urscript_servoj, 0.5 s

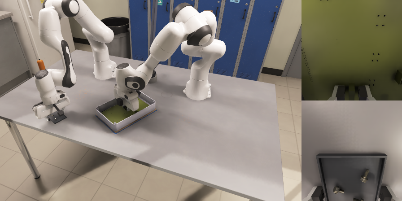R joints -17 34 13 127 -20 21 -56, 592 -373 12, 0 0 -100, 93 -37 0, 78. L joints -7 39 46 132 -58 32 -120, 404 4 37, 0 0 -100, 45 89 0, 19. Camera 1345 541 880, -75 -30 -59, -37 93 -1
servoj([-0.2914, 0.5900, 0.2227, 2.2250, -0.3522, 0.3582, -0.9707]) # right
rq_move(7) # right
servoj([-0.1185, 0.6810, 0.8077, 2.3050, -1.0204, 0.5633, -2.1015]) # left
rq_move(194) # left

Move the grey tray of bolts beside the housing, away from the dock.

servoj([-0.2908, 0.5899, 0.2223, 2.2257, -0.3538, 0.3573, -0.9712]) # right
rq_move(39) # right
servoj([-0.2319, 0.5832, 0.9174, 2.3365, -0.8760, 0.6034, -2.1342]) # left
